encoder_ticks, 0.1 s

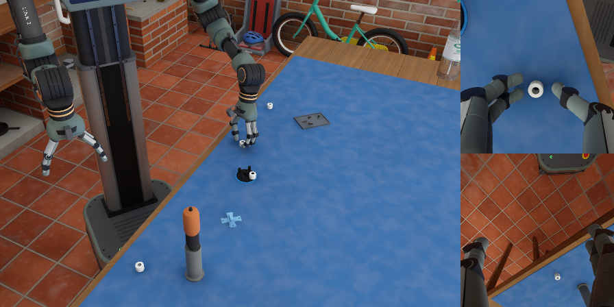R joints 3 -2 112 -2 -115 -91, 418 -228 184, 0 0 -100, 0 100 0, 126, tips 0 -75 146, 12 74 147, -12 74 147. L joints -17 23 97 33 -73 10, 340 319 23, 10 -18 -98, -98 -18 -7, 37, tips 0 28 146, 12 -26 147, -12 -26 146. Torso joints 841. Base. Camera 1409 -303 924, -70 38 -61, 47 88 1
2085,2024,3321,2022,738,1014,126,0,-75,146,12,74,147,-12,74,147,1850,2311,3152,2419,1219,2163,37,0,28,146,12,-26,147,-12,-26,146,841,0,0,2048

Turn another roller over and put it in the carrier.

2084,2024,3322,2021,738,1014,126,0,-75,146,12,74,147,-12,74,147,1895,2229,3145,2236,1112,2178,36,0,27,146,12,-26,146,-12,-26,146,841,0,0,2048
